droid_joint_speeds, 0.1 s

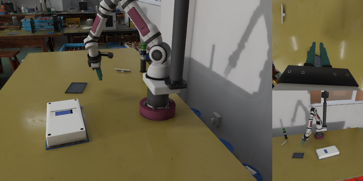R joints 36 32 119 -65 40 15, 238 -308 846, -17 -45 -88, 17 86 -47, 14. Camera 314 918 1303, -20 -89 -41, -97 22 0

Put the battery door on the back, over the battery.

[0.45, 0.23, -0.05, -1.02, 0.00, 0.77, 0.83]
